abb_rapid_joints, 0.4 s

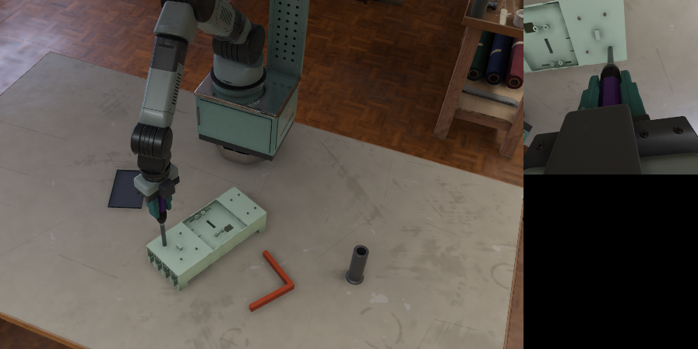R joints 4 39 8 96 -7 46 -61, 511 -16 218, -1 -1 -100, 93 -36 -1, 27. Camera 1345 531 1347, -66 -23 -72, -37 93 4
MoveAbsJ [4.3,38.8,8.4,96.2,-7.4,46.3,-60.9], vmax, fine, tool0;
g_MoveTo 26.9;

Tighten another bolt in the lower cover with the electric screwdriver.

MoveAbsJ [4.7,38.1,8.8,96.3,-7.7,46.6,-62.0], vmax, fine, tool0;
g_MoveTo 0.0;
